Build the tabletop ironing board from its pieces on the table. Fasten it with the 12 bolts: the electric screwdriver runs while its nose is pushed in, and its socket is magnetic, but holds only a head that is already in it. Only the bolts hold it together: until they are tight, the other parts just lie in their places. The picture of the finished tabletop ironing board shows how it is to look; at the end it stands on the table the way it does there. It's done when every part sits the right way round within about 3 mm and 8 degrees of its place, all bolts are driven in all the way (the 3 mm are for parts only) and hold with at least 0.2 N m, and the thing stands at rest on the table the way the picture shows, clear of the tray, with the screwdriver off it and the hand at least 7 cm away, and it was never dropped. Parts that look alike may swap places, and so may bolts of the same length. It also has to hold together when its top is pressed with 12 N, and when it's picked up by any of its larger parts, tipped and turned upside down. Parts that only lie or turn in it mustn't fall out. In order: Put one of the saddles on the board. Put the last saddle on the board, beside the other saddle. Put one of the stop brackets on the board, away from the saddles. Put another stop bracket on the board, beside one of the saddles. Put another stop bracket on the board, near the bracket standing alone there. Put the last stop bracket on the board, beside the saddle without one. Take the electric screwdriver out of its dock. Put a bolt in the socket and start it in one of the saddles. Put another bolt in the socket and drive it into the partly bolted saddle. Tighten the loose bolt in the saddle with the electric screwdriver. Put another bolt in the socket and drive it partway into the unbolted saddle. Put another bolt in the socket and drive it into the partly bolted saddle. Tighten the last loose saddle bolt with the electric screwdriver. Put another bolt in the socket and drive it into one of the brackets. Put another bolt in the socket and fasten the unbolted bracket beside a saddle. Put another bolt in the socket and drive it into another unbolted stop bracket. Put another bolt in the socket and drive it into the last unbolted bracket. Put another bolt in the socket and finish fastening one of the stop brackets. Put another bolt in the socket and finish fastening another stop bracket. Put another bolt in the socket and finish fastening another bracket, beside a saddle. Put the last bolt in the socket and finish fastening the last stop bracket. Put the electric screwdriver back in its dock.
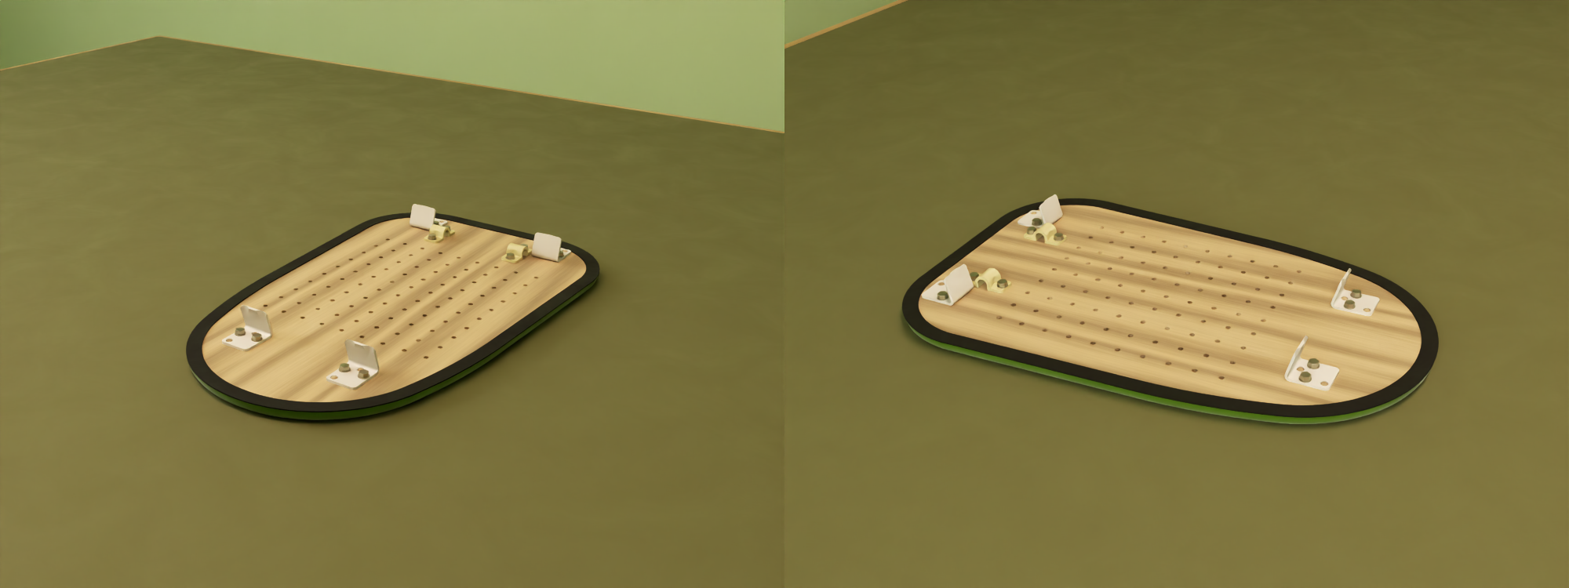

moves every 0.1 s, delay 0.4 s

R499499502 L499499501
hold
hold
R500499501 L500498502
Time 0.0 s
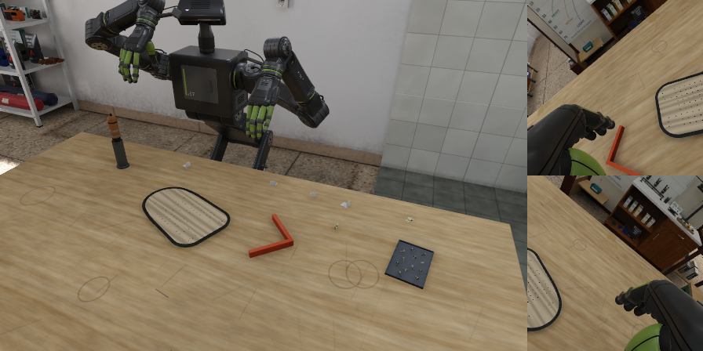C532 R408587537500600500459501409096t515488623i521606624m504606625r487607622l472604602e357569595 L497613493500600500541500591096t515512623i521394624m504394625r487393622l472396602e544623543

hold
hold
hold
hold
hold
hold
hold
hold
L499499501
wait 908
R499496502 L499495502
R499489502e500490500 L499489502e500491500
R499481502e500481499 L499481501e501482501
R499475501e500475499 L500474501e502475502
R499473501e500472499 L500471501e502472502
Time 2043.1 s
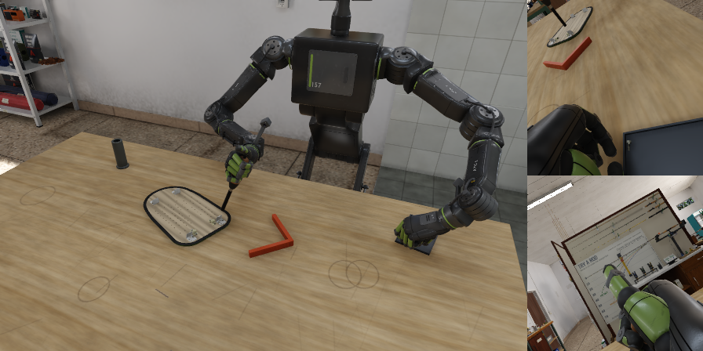C532 R491629450538513408418458460000t565595580i522532566m506529560r489526558l471544573e460639570 L602677434504599514596500473004t518467605i518438606m506457571r490460564l479460557e652608481

hold
hold
hold
hold
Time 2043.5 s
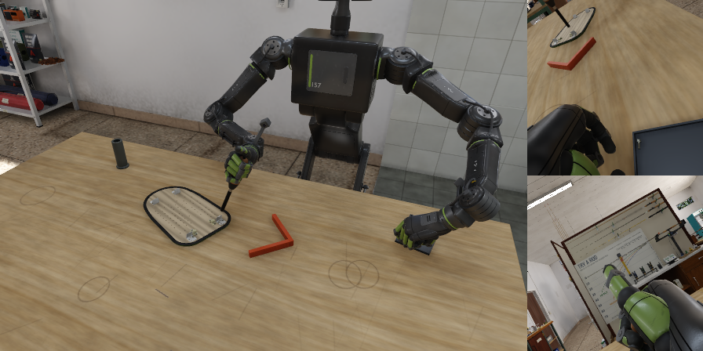C532 R491629449538513408418458460000t565595580i522532566m506529560r489526558l471544573e460639570 L601676433504599514596500473009t517471606i518435608m506457574r490460566l479460559e651608480

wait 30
L499498500
L498497494
L495495486
L494495482
L495495484
L498496491
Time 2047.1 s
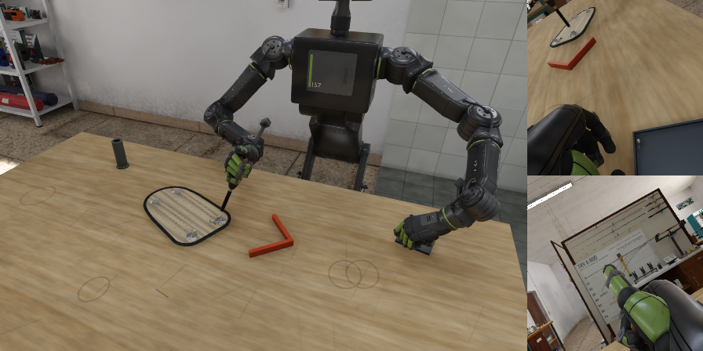C532 R491629449538513408418458460000t565595580i522532566m506529560r489526558l471544573e460639570 L601676432504599515596500473009t517471606i518435608m506457574r490460566l479461559e650608480

hold
hold
hold
hold
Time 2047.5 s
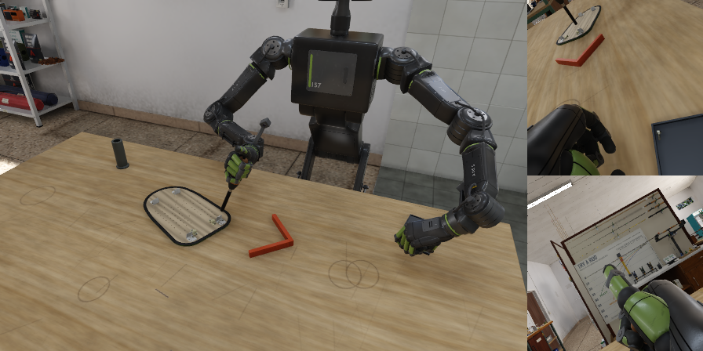C532 R491629449538513408418458460000t565595580i522532566m506529560r489526558l471544573e460639570 L599674425504599515596500473009t517471606i518435608m506457574r490460566l479461559e641608476

hold
hold
hold
hold
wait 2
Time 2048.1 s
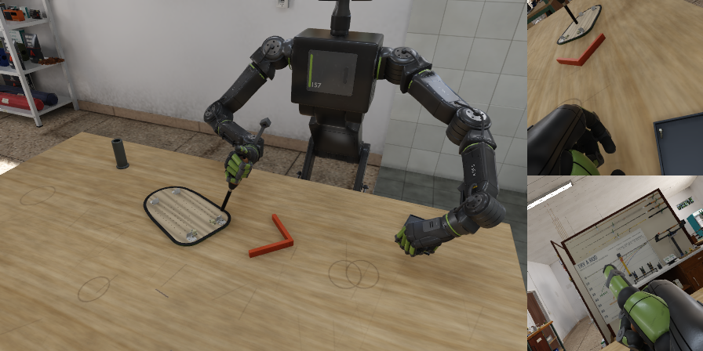C532 R491629449538513408418458460000t565595580i522532566m506529560r489526558l471544573e460639571 L599674425504599514596500473009t517471606i518435608m506457574r490460566l479461559e641608476

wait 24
L499499502500501500500
L498500506500506500500
L497500512500512500500
L496501518499518500500
L495501521499520500500
L496501518500517500500
L497500512501511500500
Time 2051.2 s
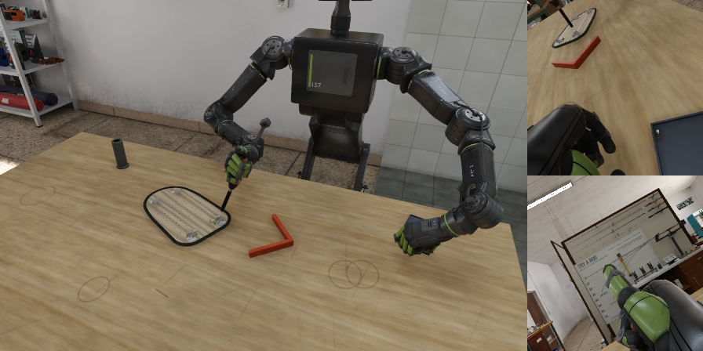C532 R491629449538513408418458460000t565595580i522532566m506529560r489526558l471544573e460639571 L598675427505599514593500464009t517471606i518435608m506457574r490460566l479461559e640608476

L498499506501506500500
L499499502500502500500
hold
hold
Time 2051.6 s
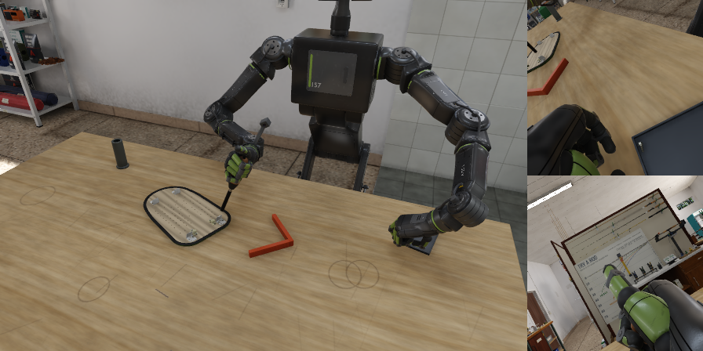C532 R491629449538513408418458460000t565595580i522532566m506529560r489526558l471544573e460639571 L597676434508599512582500443009t517471606i518435608m506457574r490460566l479461559e640608476

L500498502
hold
hold
hold
hold
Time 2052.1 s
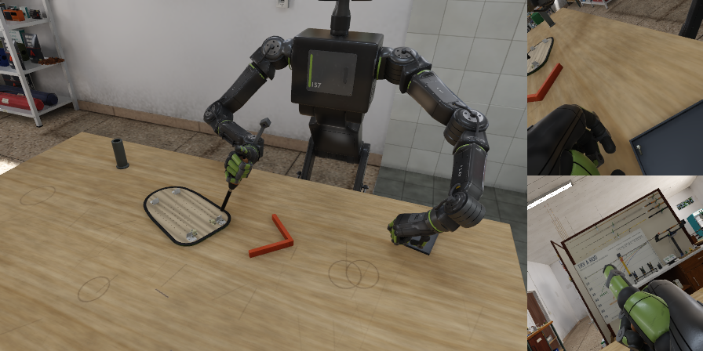C532 R491629449538513408418458460000t565595580i522532566m506529560r489526558l471544573e460639571 L597676434508599512581500442009t517471606i518435608m506457574r490460566l479461559e639608475

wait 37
L500499502
L502505506500499500500
L505511510500498500500
L505513508
L502512504
L500508502
L500504502
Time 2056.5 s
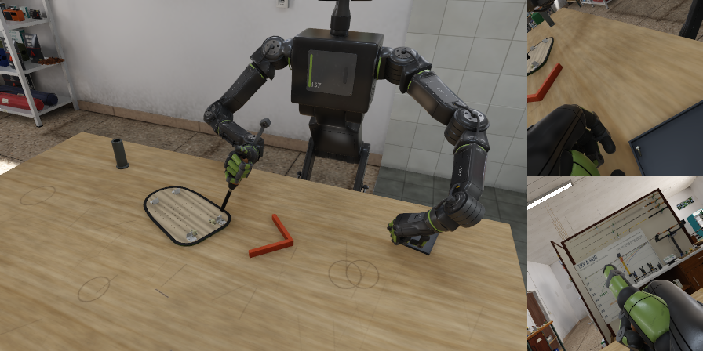C532 R491629449538513408418458460000t565595580i522532566m506529560r489526558l471544573e460639571 L597678435508599512582500442009t517471606i518435608m506457574r490460566l479461559e642609477

L501501503
L503499505
L504499507
L505500509t501500500
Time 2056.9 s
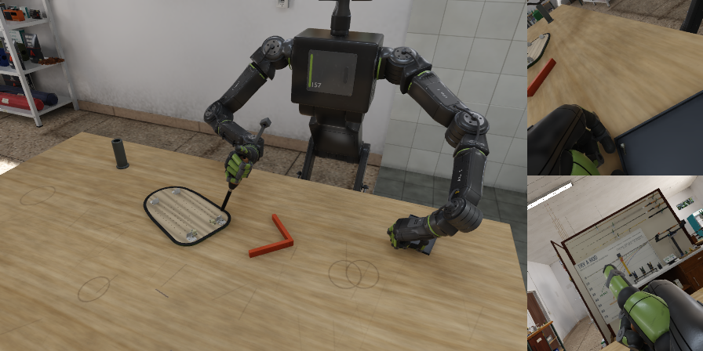C532 R491629449538513408418458460000t565595580i522532566m506529560r489526558l471544573e460639571 L599682437508599512582500443009t517471606i518435608m506457574r490460566l479461559e642611477

L507500509
L509501509i500501499
L510501509
L511501508
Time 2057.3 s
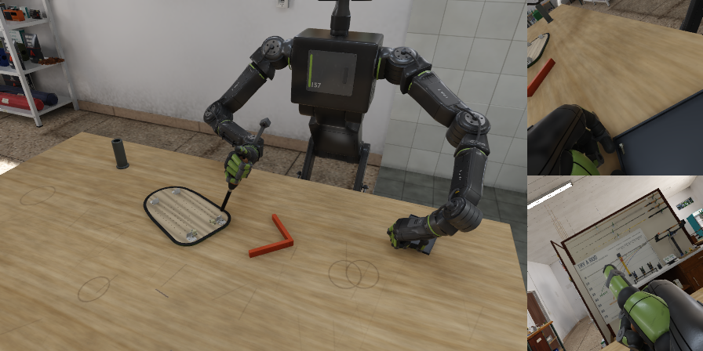C532 R491629449538513408418458460000t565595580i522532566m506529560r489526558l471544573e460639571 L599682438508599512582500443010t517471606i517435608m506457574r490460566l479461559e644611478

L511501506t500501501
L512501504i501504498
L510492503
L506484502i501506498
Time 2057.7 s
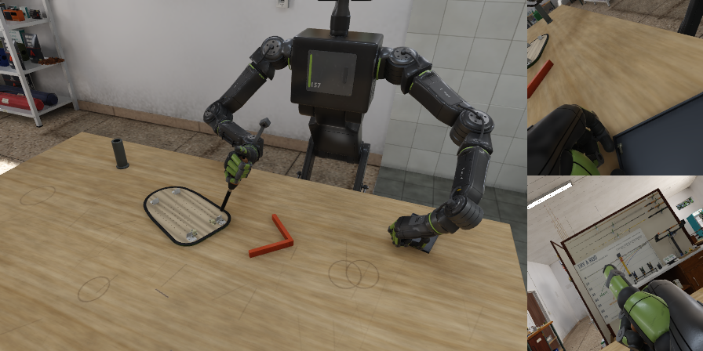C532 R491629449538513408418458461000t565595580i522532566m506529560r489526558l471544573e460639571 L601682439508599512582500443010t518470606i517433608m506457574r490460566l479461559e647611479

L499483497i500503500
L494486492i500499501
L494491494
L496495498
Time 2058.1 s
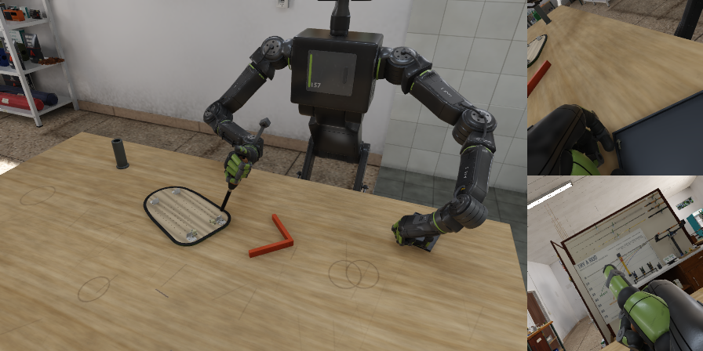C532 R491629449538513408418458460000t565595580i522532566m506529560r489526558l471544573e460639571 L605681440508599513582500443009t518471606i518436607m506457574r490460566l479461559e650609480

hold
hold
hold
hold
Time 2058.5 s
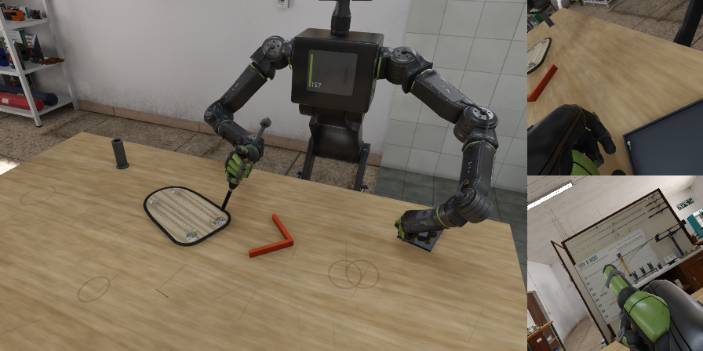C532 R491629449538513408418458460000t565595580i522532566m506529560r489526558l471544573e460639570 L603676438508599512582500443010t518471607i518436608m506457574r490460566l479461559e647608479

hold
hold
hold
hold
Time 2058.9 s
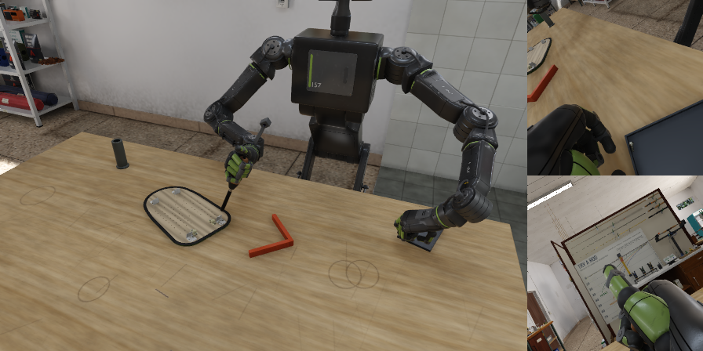C532 R491629449538513408418458460000t565595580i522532566m506529560r489526558l471544573e460639570 L603676438508599512582500443010t518471607i518436608m506457574r490460566l479461559e647608478

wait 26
L498498498
L493496492
L488494487
L487494485
L490495488
L495497494
hold
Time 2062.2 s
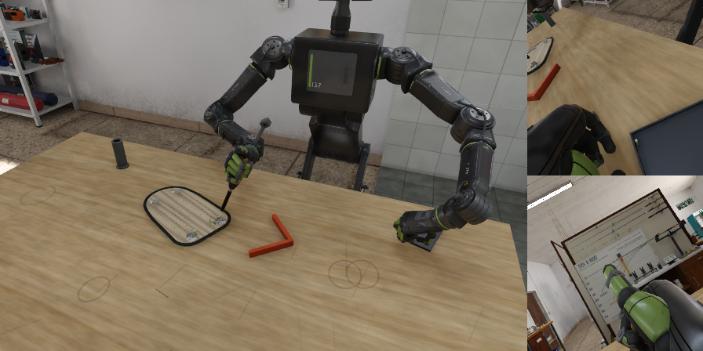C532 R491629449538513408418458460000t565595580i522532566m506529560r489526558l471544573e460639570 L600675434508599513582501443010t518471607i518436608m506457574r490460566l479461559e642608476

hold
hold
hold
hold
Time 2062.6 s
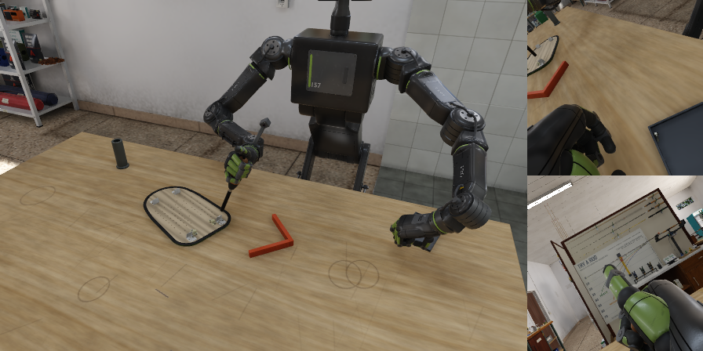C532 R491629449538513408418458460000t565595580i522532566m506529560r489526558l471544573e460639571 L597674431508599513582501443010t518471607i518436608m506457574r490460566l479461559e636608474

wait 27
L500499503500501500500
L501501508500507500500
L502504514500513500500
L501504517499515500500
L501502516500514500500
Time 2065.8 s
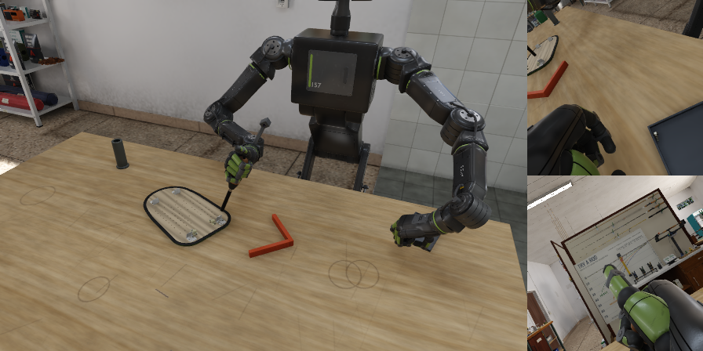C532 R491629449538513408418458460000t565595580i522532566m506529560r489526558l471544573e460639571 L597674431508599512582501443010t518471607i518436608m506457574r490460566l479461559e636608474

L501500510500508500500
L500499504500503500500
hold
hold
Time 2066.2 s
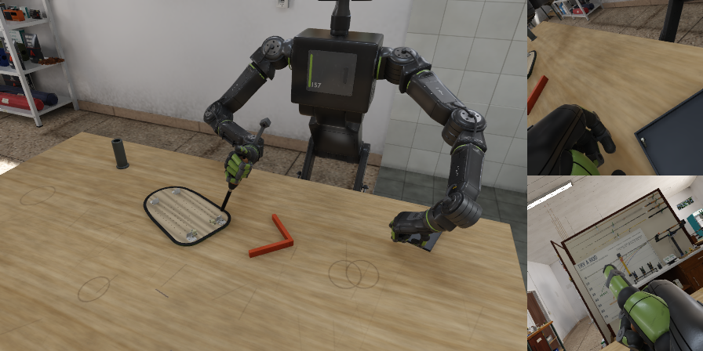C532 R491629449538513408418458460000t565595580i522532566m506529560r489526558l471544573e460639571 L598676437510599510569500427010t518471607i518436608m506457574r490460566l479461559e638608475

hold
hold
hold
hold
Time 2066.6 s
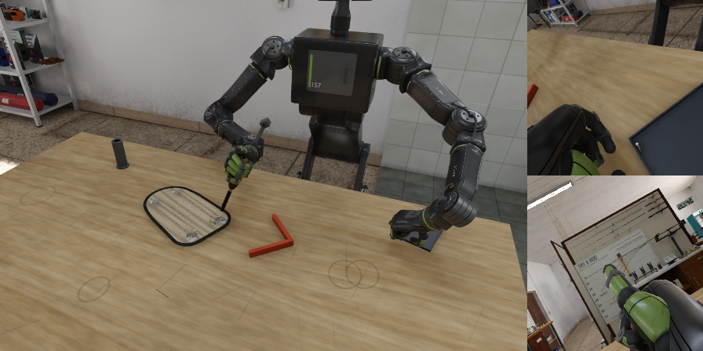C532 R491629449538513408418458460000t565595580i522532566m506529560r489526558l471544573e460639571 L598676437511599510567500426010t518471607i518436608m506457574r490460566l479461559e638608475

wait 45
L500499502500499500500
L503503506500495500500
L506508509500490500500
L507512508500491500500
L505512505500495500500
L502509503500498500500
L500505501
L500502503
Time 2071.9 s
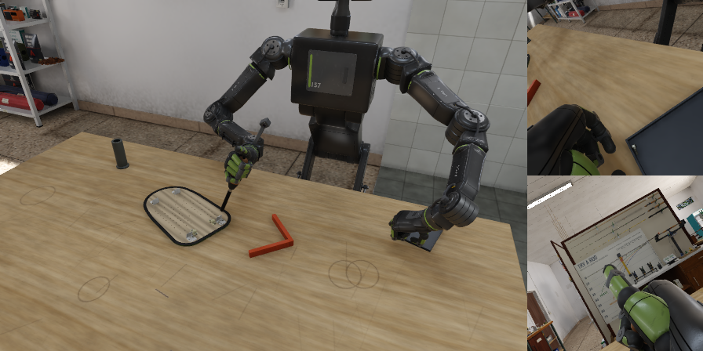C532 R491629449538513408418458460000t565595580i522532566m506529560r489526558l471544573e460639571 L600679439510599511573500432010t518471607i518436608m506457574r490460566l479461559e643610477

L501500505
L503498506
L504497507
L505498508
